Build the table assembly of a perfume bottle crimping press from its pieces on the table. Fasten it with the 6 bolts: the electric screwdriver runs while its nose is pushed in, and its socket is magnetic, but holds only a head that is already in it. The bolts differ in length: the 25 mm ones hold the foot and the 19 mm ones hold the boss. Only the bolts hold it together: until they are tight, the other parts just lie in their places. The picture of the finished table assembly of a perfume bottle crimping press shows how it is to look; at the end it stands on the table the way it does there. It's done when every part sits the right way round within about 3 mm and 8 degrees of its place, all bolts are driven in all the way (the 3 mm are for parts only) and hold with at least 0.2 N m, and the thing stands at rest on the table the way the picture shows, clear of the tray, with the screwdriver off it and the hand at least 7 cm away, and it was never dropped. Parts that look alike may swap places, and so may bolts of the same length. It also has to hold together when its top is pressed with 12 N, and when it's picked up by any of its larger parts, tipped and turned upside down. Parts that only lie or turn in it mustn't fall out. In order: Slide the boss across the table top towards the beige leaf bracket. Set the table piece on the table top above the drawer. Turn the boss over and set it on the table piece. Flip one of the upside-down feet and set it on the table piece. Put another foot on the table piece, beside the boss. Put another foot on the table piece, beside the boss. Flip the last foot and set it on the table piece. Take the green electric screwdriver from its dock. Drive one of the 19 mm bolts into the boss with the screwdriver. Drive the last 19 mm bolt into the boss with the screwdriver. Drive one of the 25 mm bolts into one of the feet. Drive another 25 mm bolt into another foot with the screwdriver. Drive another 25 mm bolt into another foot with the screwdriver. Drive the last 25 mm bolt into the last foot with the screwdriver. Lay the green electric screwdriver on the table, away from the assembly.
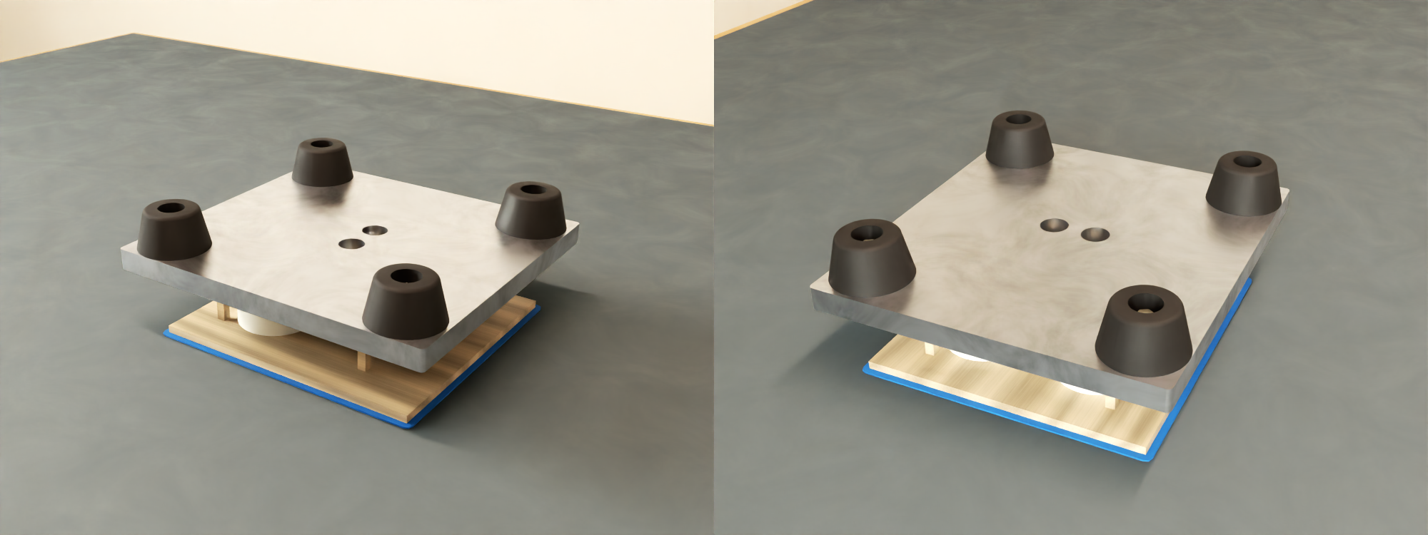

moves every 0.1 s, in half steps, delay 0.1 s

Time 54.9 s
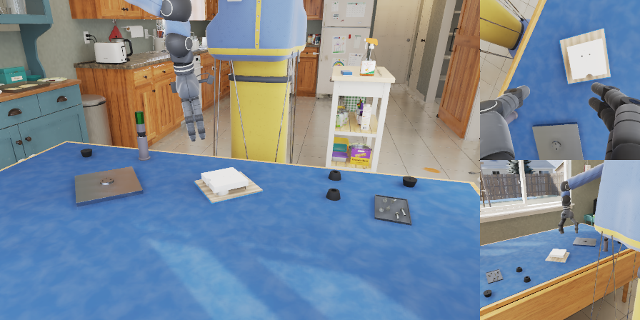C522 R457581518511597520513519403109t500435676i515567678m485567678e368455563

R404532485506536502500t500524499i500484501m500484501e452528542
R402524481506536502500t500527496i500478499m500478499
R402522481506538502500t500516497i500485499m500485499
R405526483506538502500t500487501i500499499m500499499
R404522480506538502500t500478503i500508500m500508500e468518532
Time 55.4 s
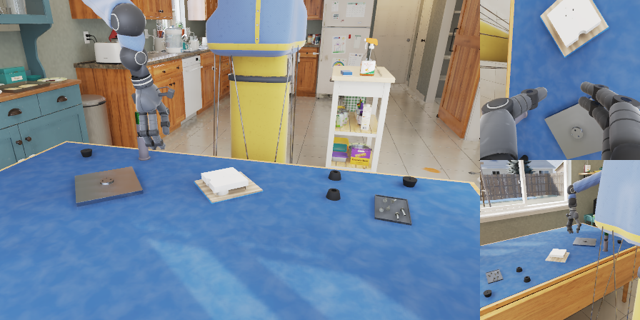C522 R430589513518596523478526406052t500469673i515543678m485543678e355461575

R403524482506536502500i500510500m500510500
R402524481506536502500t500495501i500501500m500501500
R399524481508538503500t500499500i500499500m500499500
R400526482508538503500t500502500e487524515
R403524482506538502500t500512498i500491499m500491499
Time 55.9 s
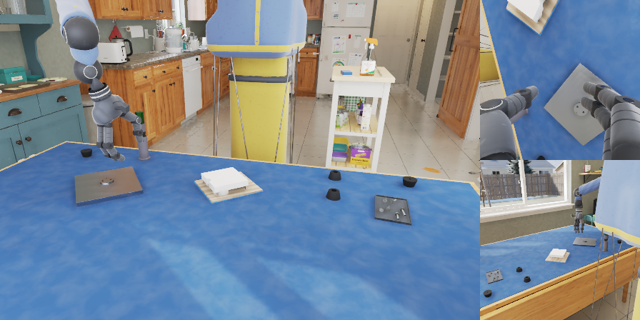C522 R403597507525594523447533422079t500448677i515550678m485550678e349467582

R406524481506536502500t500521497i500485498m500485498
R405524483506536502500t500531493i500476496m500476496
R406530484506536502500t500525494i500479496m500479496e505528496
R408528482506536502500t500489503i500505502m500505502
R421526484506532502500t500481505i500512503m500512503
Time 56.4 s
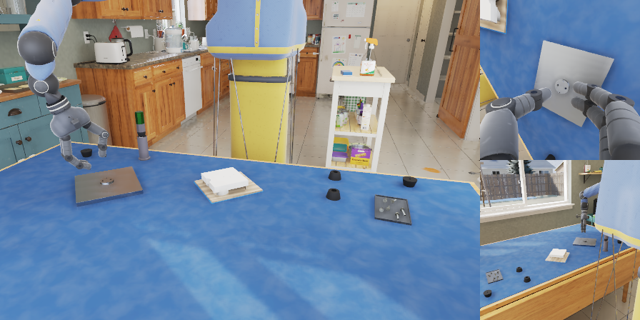C522 R377605502532593519424537447025t500479671i515526674m485526674e348473584

R448528491503522502500
R475522495501512503500t500493501
R493510500
hold
hold
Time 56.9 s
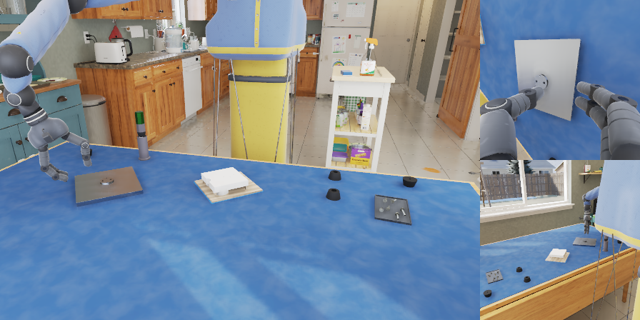C522 R366611499534592517417538460060t500458676i515540678m485540678e350478583

hold
hold
hold
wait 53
R504504501
R509520497
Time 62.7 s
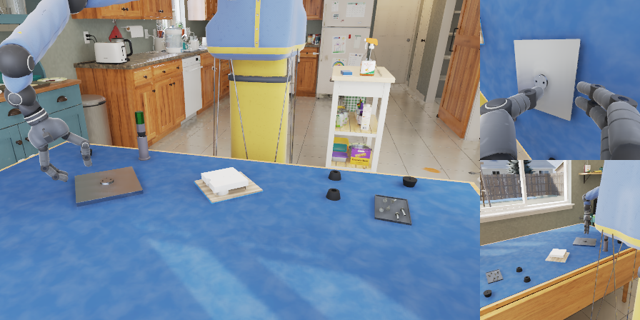C522 R366611499534593517417538459060t500458676i515540678m485540678e350478583

R513534495
R512542494
R511542495
R508534498e528526478
R506522502
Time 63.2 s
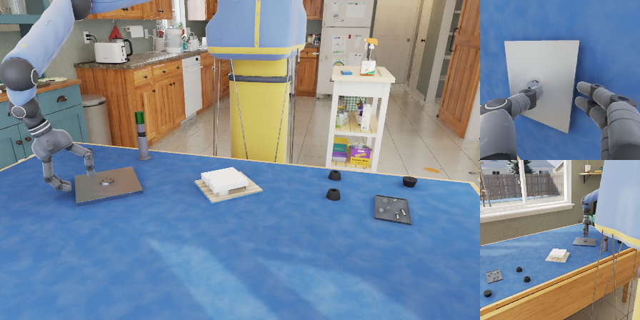C522 R369621497534592517417538459060t500458676i515540678m485540678e356485579

R505510503
hold
hold
hold
hold
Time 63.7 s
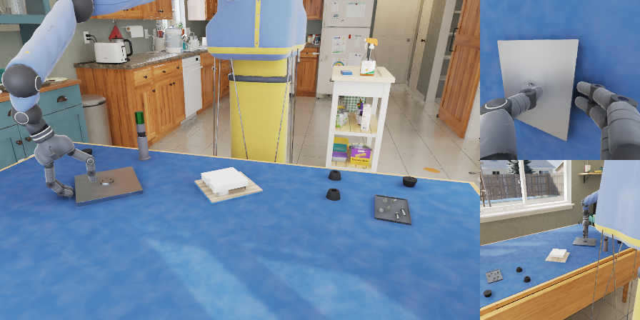C522 R369623498534593517417538459060t500458676i515540678m485540678e356486579

hold
hold
Rm500501501
Ri500501501
hold
hold
R503498502i500501500
hold
Rm500502500
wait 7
Rm500502500
hold
hold
hold
hold
Ri500502500m500503501
hold
hold
hold
hold
hold
Ri500501500
hold
hold
hold
Ri500500501
hold
hold
hold
Rm500503500
hold
hold
hold
Rm500502500
hold
Ri500500499
hold
hold
R507500505
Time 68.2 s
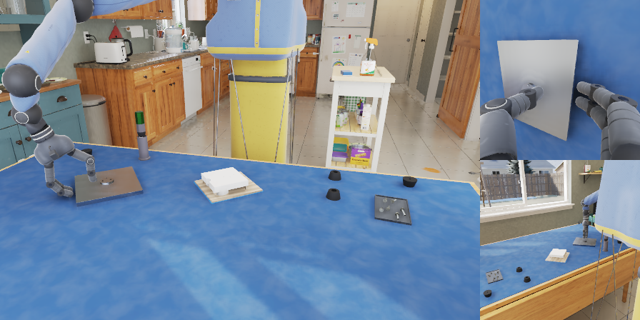C522 R369623497534593517417538459060t500458676i515540678m485541678e356486579

R510502507
R513502506m500501501
R514504507m500499501
R516504509
R518504510501498498500m500498501
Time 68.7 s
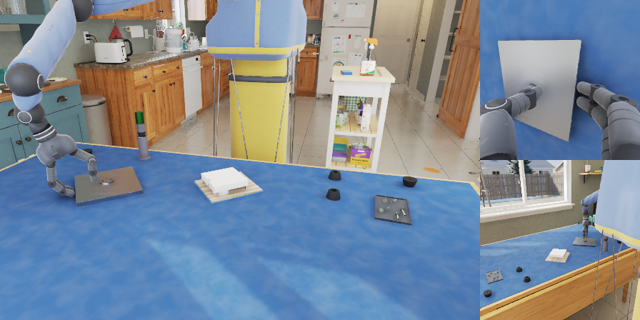C522 R371623498533593516416537459061t500458676i515540678m485543678e355485580

R519504511m500497501
R521504512502498497500
R524504514501496496500i500497501m500496501
R527506514501496496500i500495501m500494501
R530508513502496497500i500491501m500491501
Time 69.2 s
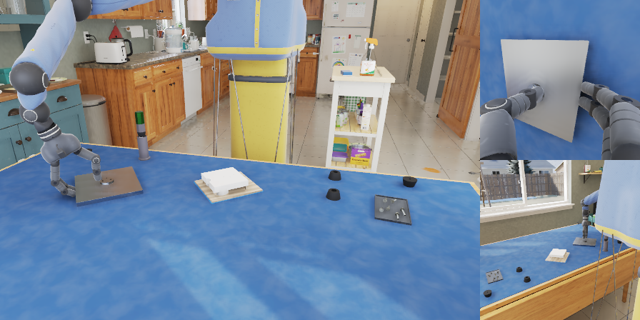C522 R373623499531594517417535457066t500458676i515547678m485547678e353485581

R533508515503496495500i500490500m500490500
R529506515502496494500
R529506515502496494500m500493500
R529504515503496495500i500492500m500493500
R527506514503496495500
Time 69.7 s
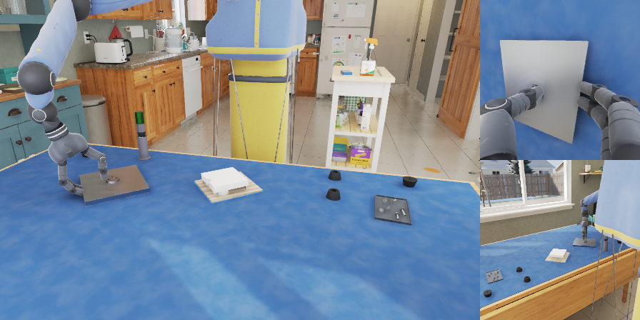C522 R378623501531593518418536454063t500458676i515543678m485543679e353485582

R527506514503496495500
R527506514502496497500i500493500m500494500
R527506514502496497500
R525504513501496498500i500495500
R527506514503494495500i500496500m500497500
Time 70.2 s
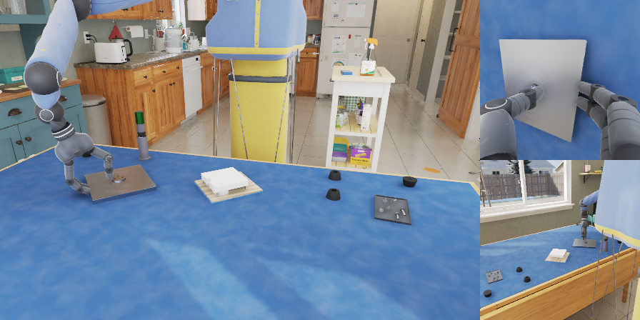C522 R382623503530594518420535452062t500458676i515543678m485542678e352485582

R530504516
R530506516503496495500
R526506515502496497500i500493500m500493500
R526506515502494497500i500493500m500494500
R524504514
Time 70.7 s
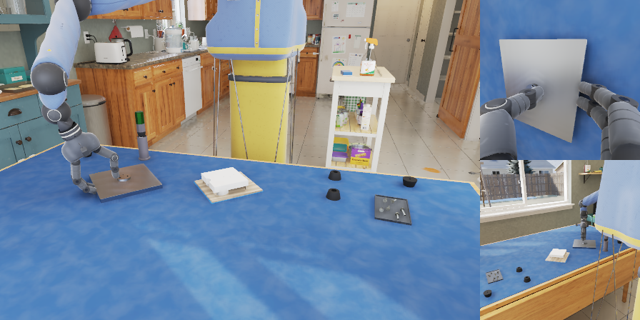C522 R387624505530593520422536449061t500458676i515541678m485541678e352485582

R524504514502496497500
R526506515502496497500
R526506515502496497500i500495500
R524506514502496497500m500496500
R524504514502496497500
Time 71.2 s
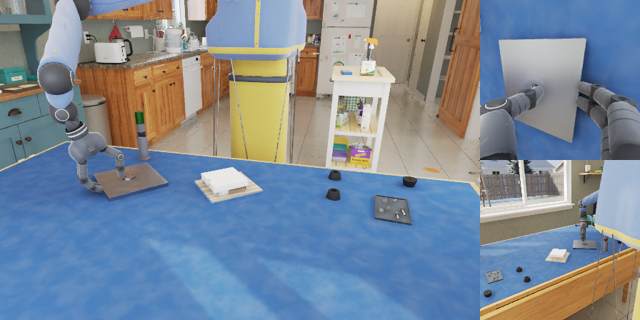C522 R391624507530593521423536447060t500458676i515540677m485540677e352485583

R523504513501496498500
R520504514501496498500
R521504515502496497500i500499501m500499501
R526506515502496497500
R527508517502494497500
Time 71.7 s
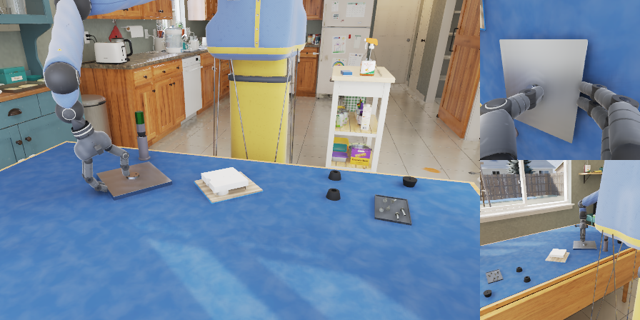C522 R394623509529593521425536445063t500458676i515543678m485543678e351485583

R526506518i500494500
R525506517503496495500m500494500
R523506516503496495500
R525506517502494497500i500494500
R528506519
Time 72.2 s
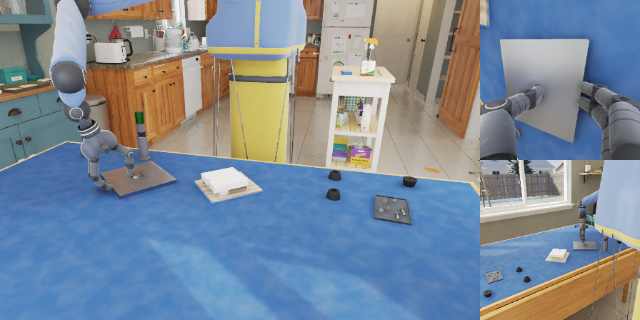C522 R398624511528594522427535442063t500458676i515543678m485543678e351485584

R526506518503496495500
R523504516503496495500m500495501
R521504515502494497500
R520504514
R518506512m500498501
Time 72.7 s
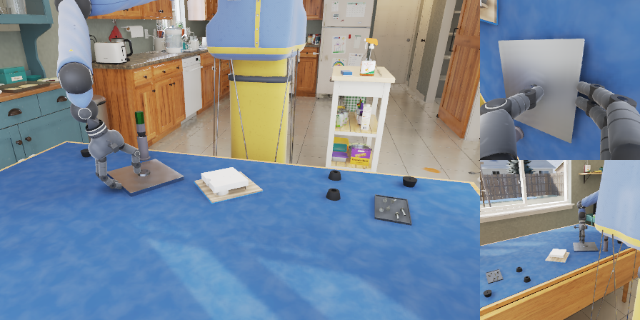C522 R403624514528593524429537439058t500458676i515539678m485539678e352486584

R512504511503498499500
Ri500500501m500500501
R505504506i500501501m500501500
Ri500503501m500502500
Rm500503500e518696573
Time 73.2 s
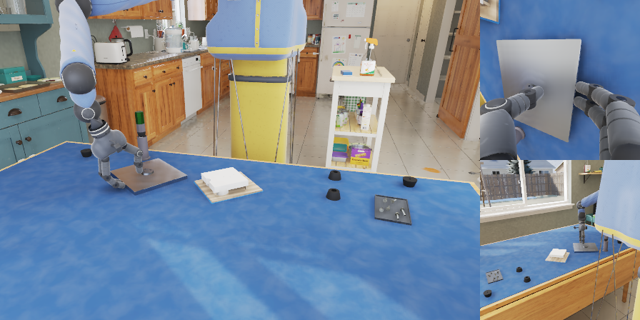C522 R404624514527593524430537439057t500458676i515537678m485538678e352486583

Ri500504501m500504500
Ri500505501
Rm500504501
Ri500504501
Ri500505501m500505501
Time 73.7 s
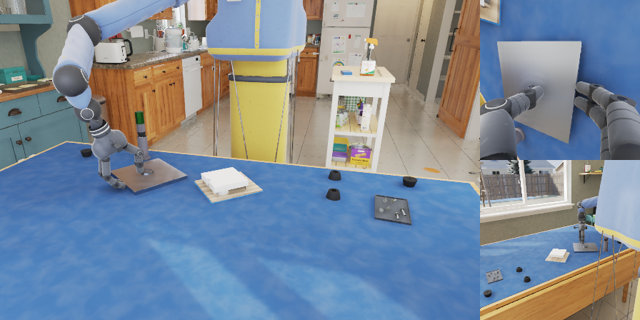C522 R404624514528593524430537439058t500458676i515538678m485539677e353510593

Ri500506501
Rm500505502
Ri500506501m500505502
hold
Ri500507501m500506502
hold
Rm500507502
Ri500507502
Rm500507502
hold
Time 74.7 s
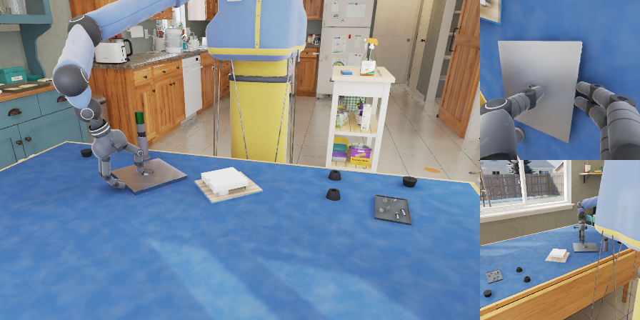C522 R404624514527593524430537439059t500458676i515540678m485539678e353510593

Ri500508501m500508501
hold
hold
hold
Rm500509501
Ri500508501
hold
Ri500509501
hold
Rm500510501
hold
hold
Rm500510502
hold
Ri500509502
hold
hold
hold
Rm500511501
hold
hold
Ri500510501
hold
hold
hold
Rm500511502
hold
Rm500512502
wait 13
Rm500513501
hold
hold
hold
Rm500513502
hold
hold
hold
hold
hold
hold
Ri500510502
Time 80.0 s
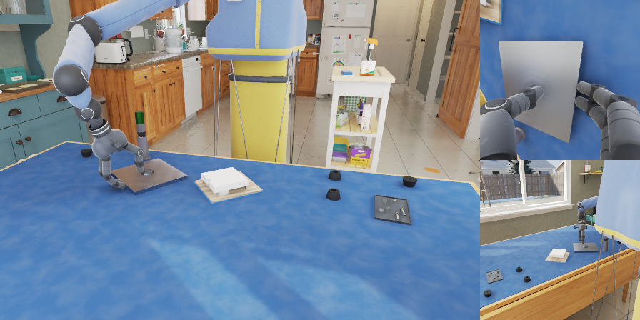C522 R404623514528593524430537439060t500458676i515541678m485540678e353510593

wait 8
Rm500513501
Ri500509501
hold
R497508505
R492506502
R488504499i500510501
R488504504
R489502512
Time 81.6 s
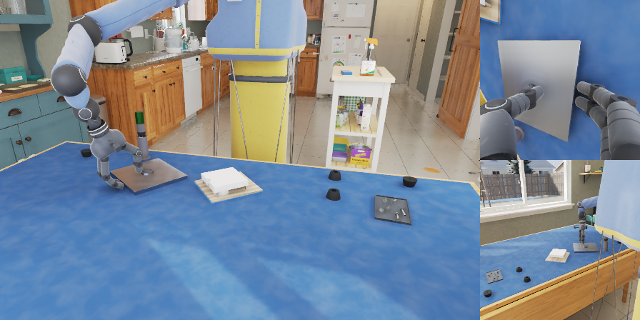C522 R403623514528593525430537439060t500458676i515541678m485541678e353509592

R489502519m500513501
R491504520
R495504518501502498500i500506501m500509501
R499504516i500504500
R501506516i500502500m500505501
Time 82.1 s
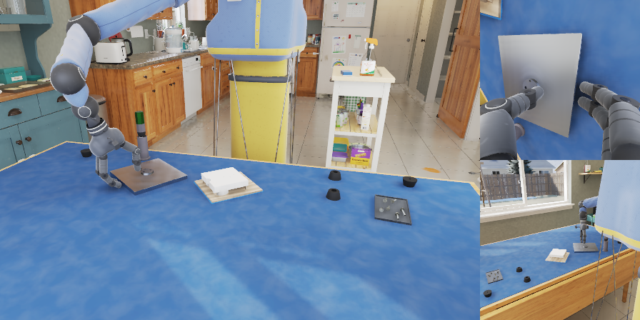C522 R401623516528593523430536439066t500458676i515546679m485547678e350509596

R505506513i500501500m500503501
R509506516i500498500m500501501
R512506518i500497500m500499501
R514506519i500494500m500496502
R516506519m500494502
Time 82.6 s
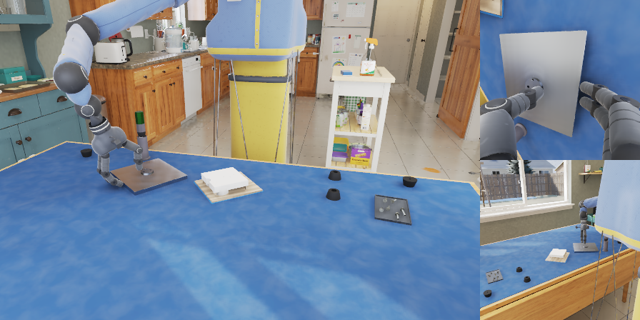C522 R403623519527593523430536439067t500458676i515546679m485549678e349510598

R516506519i500494499m500493501
R518506520i500491499m500491501
R521508522505500496500i500488499m500488500
R525508524i500485499m500485500
R523506523i500485499m500486499
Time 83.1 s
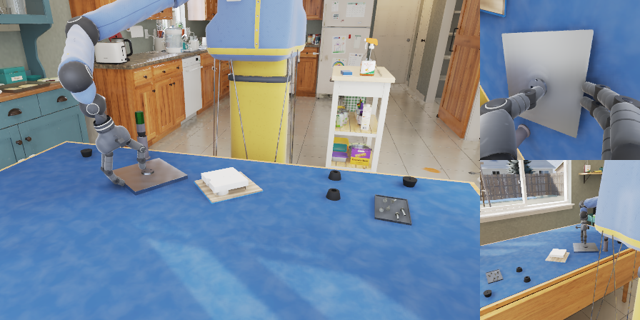C522 R405623521526594523429535439068t500458676i515548678m485548679e349510599

R521506522i500485499m500486499
R522506520
R524506521m500487499
R524506521i500488500m500488499
R526508525i500487500m500487499
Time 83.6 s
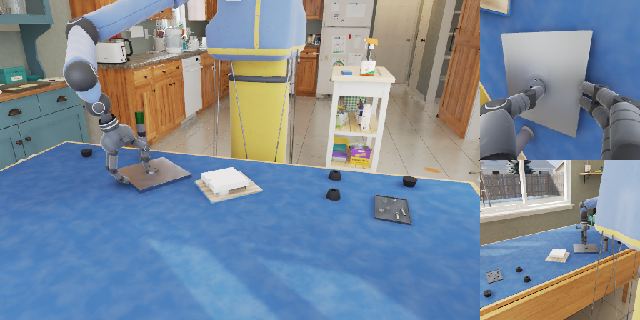C522 R408622523526594522428534439067t500458676i515547678m485547678e348510601

R528512527i500488500m500489499
R528512527i500485499m500485499
R530512528i500481499m500481499
R531514529i500478499m500479499
R502498501500500500500t500493500i500484499m500484499
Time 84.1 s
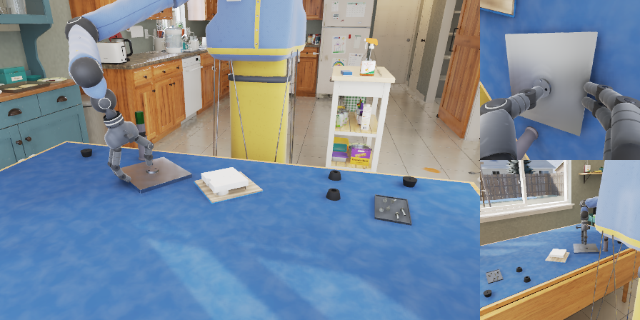C522 R410621525524595520428531438072t500458676i515552678m485552678e346510603

Ri500488499m500488499
hold
R500500500501500498500i500487499m500487499
R498500499
Ri500488499m500488499
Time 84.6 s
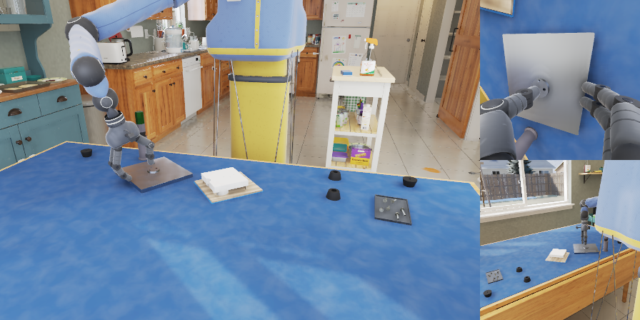C522 R409621524523596519427529438074t500451676i515547678m485547678e346510603

Ri500490499
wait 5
Ri500491499
hold
hold
hold
Ri500492499m500492499
hold
Rm500492500
Ri500492500
hold
hold
Ri500493499m500493499
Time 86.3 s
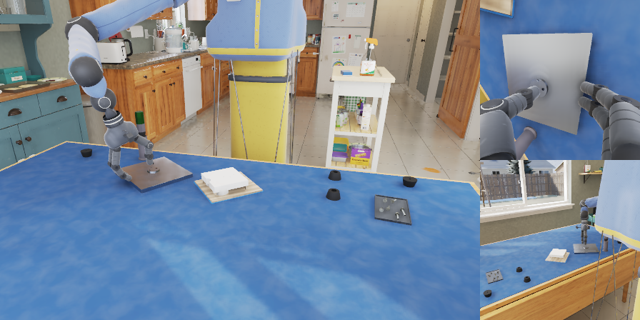C522 R409620524524595520427531438074t500451676i515547678m485547678e346510602

hold
hold
hold
hold
hold
hold
Ri500494499m500494499
hold
hold
Rm500494500
hold
Ri500494500
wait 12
Rm500494500
hold
hold
hold
hold
hold
hold
hold
hold
hold
Rm500495499
Ri500495499
hold
hold
hold
R505498506i500494500m500495500
R504498505t500504500i500497500m500497500
R497496498t500505500i500499500m500499500e504494491
R488492489t500505500e501482484
R485486487t500501500i500499500m500499500
R488478489t500508499i500493500m500493500e496472485
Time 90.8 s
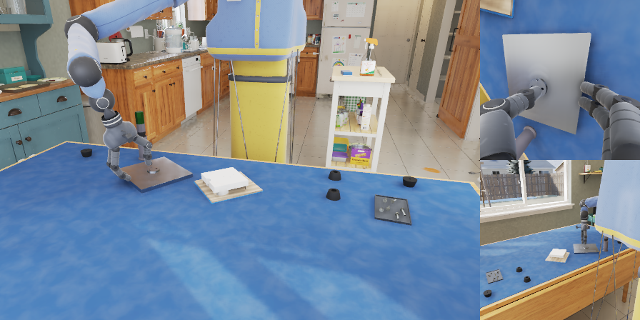C522 R407620522524595520428532438069t500456676i515547678m485547678e346507601

R493462495t500519496i500484498m500484498e490448483
R495444497t500531491i500475495m500475495e485430483
R497438498t500495501i500500501m500500501e484424484
R497442498i500508502m500508502e487428484
R499462497t500480505
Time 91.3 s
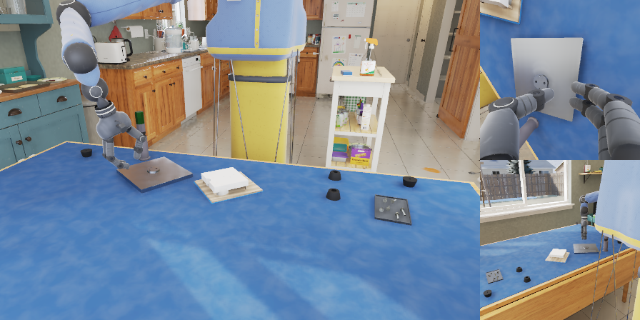C522 R405608521524595520428532438037t500472673i515531677m485531676e342490597

hold
R502498501
hold
hold
hold
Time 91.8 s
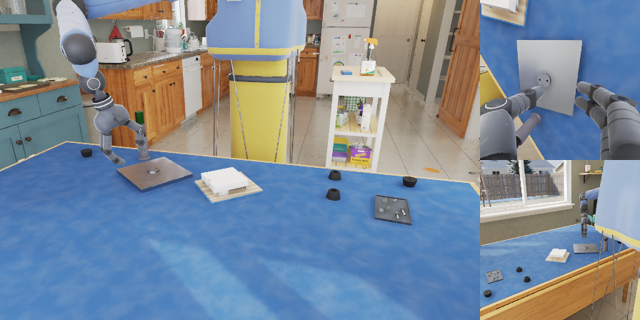C522 R405605520524595521428532439060t500458676i515540678m485540678e342488597

hold
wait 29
B494503500
B481509500
B472514501
B471515501
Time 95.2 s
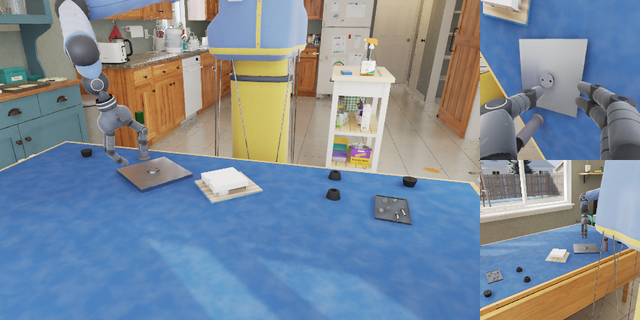C522 R410606526525595521428532439060t500458676i515540678m485540678e347488603

B479511500
hold
hold
hold
hold
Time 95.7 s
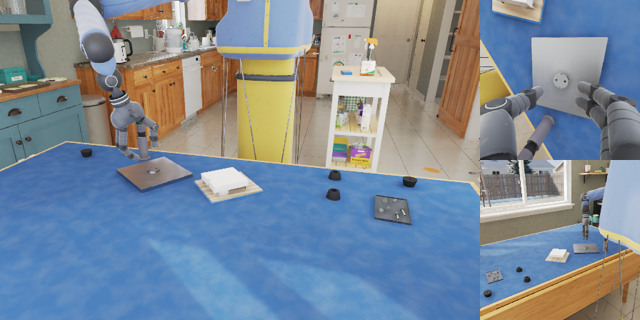C522 R413606530525595521428532439060t500458676i515540678m485540678e352489606

hold
hold
hold
hold
hold
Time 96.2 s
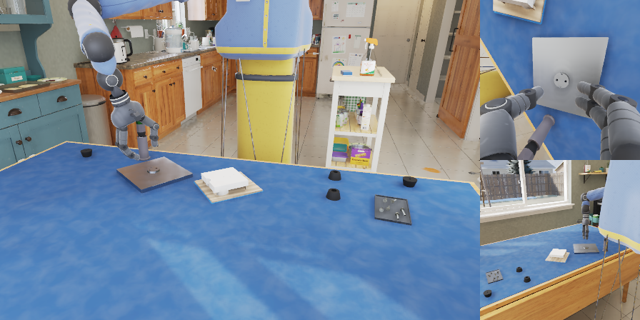C522 R414605531524595520428532438060t500458676i515540678m485540678e351488607

hold
hold
hold
hold
hold
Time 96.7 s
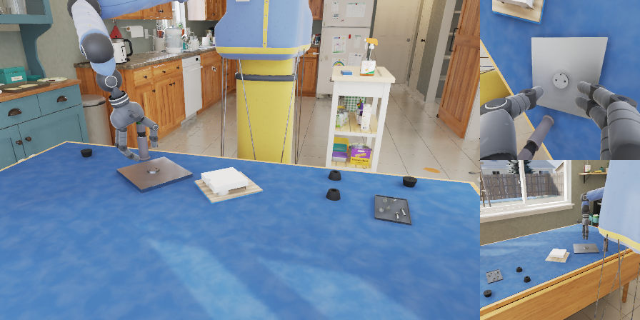C522 R414605530524595521428532439060t500458676i515540678m485540678e351488607

hold
hold
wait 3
R498498496
R484500481501500498500e510484478
R469504467505500496500e519468462
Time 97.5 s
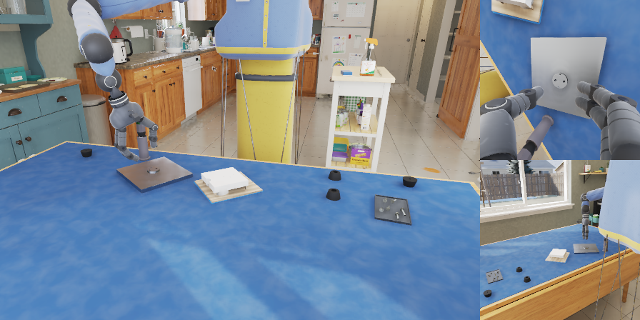C522 R413606529525595521428533439060t500458676i515540678m485540678e352487605

R457506456506500495500e528462449
R458510459505502496500
R474514470502502497500
R489518488
hold
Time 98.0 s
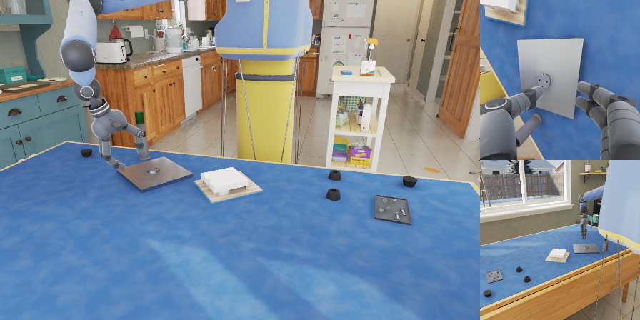C522 R404610520529592525429538441060t500458676i515540678m485540678e357483596

R501500503
hold
hold
hold
hold
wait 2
